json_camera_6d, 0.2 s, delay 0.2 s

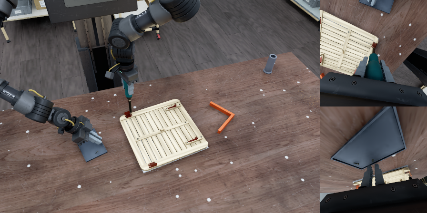R -265 144 1184, 58 50 64, -11 -74 67, 9. L -136 -75 1173, -1 67 74, -58 -61 54, 34. Base. Camera 1007, 1 -67 -74
{"right": {"position": [-0.265, 0.144, 1.184], "rotation": [-0.808, 0.457, 0.372, -0.109, -0.735, 0.669], "gripper": 0.009}, "left": {"position": [-0.136, -0.075, 1.173], "rotation": [-0.813, 0.427, -0.396, -0.582, -0.610, 0.538], "gripper": 0.034}, "base": [0.000, 0.000, 0.000]}

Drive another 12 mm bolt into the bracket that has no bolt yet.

{"right": {"position": [-0.264, 0.151, 1.191], "rotation": [-0.808, 0.458, 0.372, -0.109, -0.735, 0.669], "gripper": 0.009}, "left": {"position": [-0.137, -0.068, 1.179], "rotation": [-0.813, 0.427, -0.396, -0.582, -0.610, 0.538], "gripper": 0.000}, "base": [0.000, 0.000, 0.000]}
